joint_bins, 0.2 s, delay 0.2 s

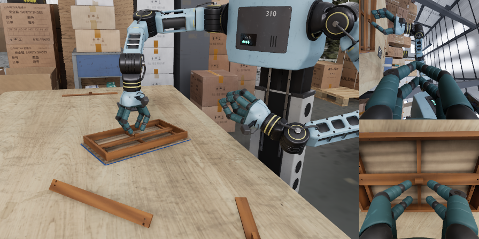R joints 86 53 -110 99 -96 68 -127, 466 -252 50, -1 0 -100, 99 -10 -1, 29, tips 19 -22 131, 19 23 131, -19 22 131, -19 -22 131. L joints -8 44 -35 111 -22 53 -113, 329 35 187, 13 -93 34, 16 36 92, 0, tips 19 -2 127, 19 -6 131, -19 -3 130, -19 3 130. Torso joints 683. Base. Camera 1038 545 411, -67 -67 -32, -71 70 2

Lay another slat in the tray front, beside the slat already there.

128 128 128 128 128 128 128 65 128 128 128 128 128 128 128 128 128 128 128 128 128 128 128 128 128 128 128 0 128 128 128 128 128 128 128 128 128 128 128 128 128 128 128 128
